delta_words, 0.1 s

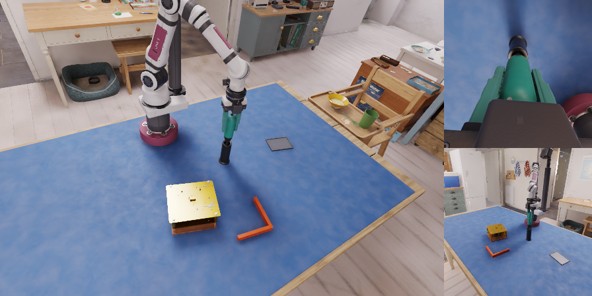R 98 626 745, 0 100 0, -96 0 -28, 36. Camera 812, 8 70 71, 99 -11 0

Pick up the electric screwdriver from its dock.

R up 25 tipaway 0 close 36
